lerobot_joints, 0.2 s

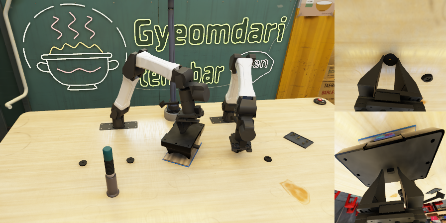R joints 50 25 74 69 88 -9, 309 0 119, 11 18 -98, -86 51 0, 36. L joints 10 17 111 53 90 -1, 337 250 12, 0 0 -100, 19 98 0, 33. Camera 1266 -185 761, -86 10 -49, 12 99 1
{"right_j1.pos": 50.5, "right_j2.pos": 24.5, "right_j3.pos": 74.2, "right_j4.pos": 69.2, "right_j5.pos": 88.1, "right_j6.pos": -8.8, "right_grip.pos": 48, "left_j1.pos": 10.4, "left_j2.pos": 16.6, "left_j3.pos": 111.0, "left_j4.pos": 52.6, "left_j5.pos": 90.0, "left_j6.pos": -0.7, "left_grip.pos": 44}

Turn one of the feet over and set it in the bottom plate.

{"right_j1.pos": 50.5, "right_j2.pos": 24.5, "right_j3.pos": 74.2, "right_j4.pos": 69.2, "right_j5.pos": 88.1, "right_j6.pos": -8.8, "right_grip.pos": 48, "left_j1.pos": 10.4, "left_j2.pos": 15.0, "left_j3.pos": 111.3, "left_j4.pos": 52.5, "left_j5.pos": 90.0, "left_j6.pos": -0.7, "left_grip.pos": 40}
